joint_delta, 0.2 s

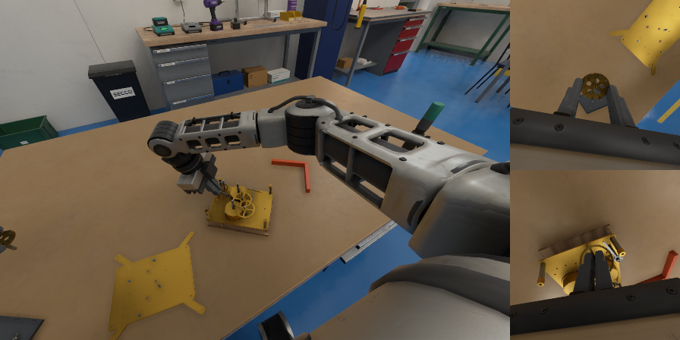R joints 78 8 -95 70 73 -100 10, 479 -80 63, -5 -36 -93, 79 -58 19, 4. L joints 76 66 -66 109 90 -97 -27, 419 298 197, 4 -8 -100, -93 -37 -1, 37. Torso joints 379. Base. Head -25 45. Camera 114 -34 495, 64 -30 -71, -42 -91 0

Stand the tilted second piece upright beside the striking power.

R514500497515515493512496 L505499503499504493501490 T495 B500500500 E501500
